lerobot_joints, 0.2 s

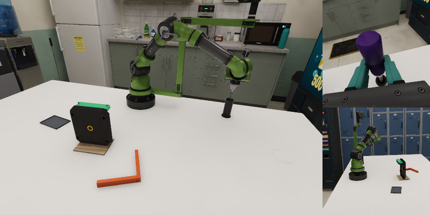R joints -50 44 27 77 12 100 34, 8 487 211, -89 8 -46, 9 100 0, 35. Camera 877 353 468, -86 -22 -47, -26 96 3
{"j1.pos": -50.2, "j2.pos": 43.5, "j3.pos": 26.7, "j4.pos": 77.2, "j5.pos": 12.2, "j6.pos": 99.7, "j7.pos": 33.8, "grip.pos": 38}

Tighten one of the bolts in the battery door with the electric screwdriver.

{"j1.pos": -48.6, "j2.pos": 39.1, "j3.pos": 27.3, "j4.pos": 76.6, "j5.pos": 12.3, "j6.pos": 103.4, "j7.pos": 35.7, "grip.pos": 27}
